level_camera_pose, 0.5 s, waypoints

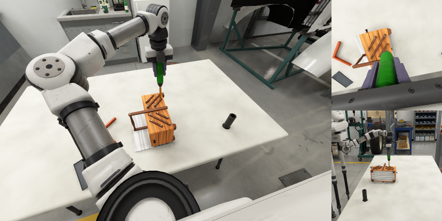R -29 339 531, 0 100 0, 97 0 26, 33. Base. Head -16 49. Camera 669, 0 76 66, 100 0 0
R493585383500600500597500526033 B500500500 E500500

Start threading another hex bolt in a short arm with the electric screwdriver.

R493586383500600500597500526023
